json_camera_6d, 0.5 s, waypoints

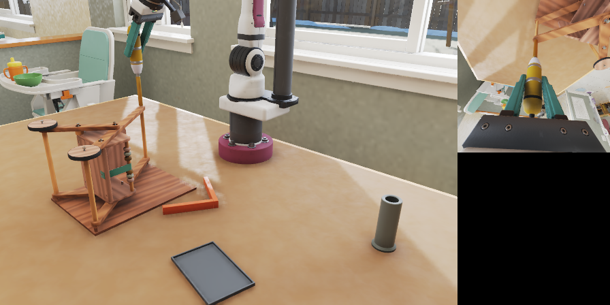R -246 -265 1032, -42 69 59, -52 35 -78, 32. Camera 1261, 0 -92 -40
{"arm": {"position": [-0.246, -0.265, 1.032], "rotation": [0.740, 0.638, -0.214, -0.525, 0.349, -0.776], "gripper": 0.032}}

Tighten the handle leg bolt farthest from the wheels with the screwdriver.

{"arm": {"position": [-0.247, -0.266, 1.032], "rotation": [0.739, 0.638, -0.216, -0.525, 0.345, -0.778], "gripper": 0.001}}
